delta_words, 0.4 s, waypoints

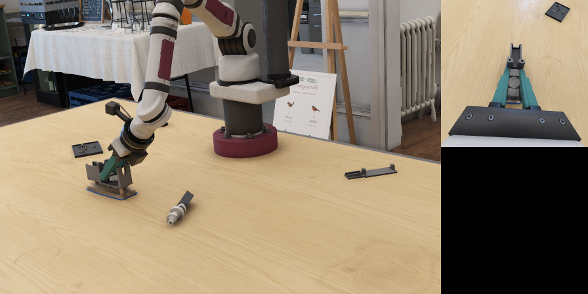R -295 457 1325, -55 67 49, 66 -1 75, 20. Camera 505, -3 30 95, 100 9 0

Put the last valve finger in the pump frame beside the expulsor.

R left 1 down 1 near 1 open 15
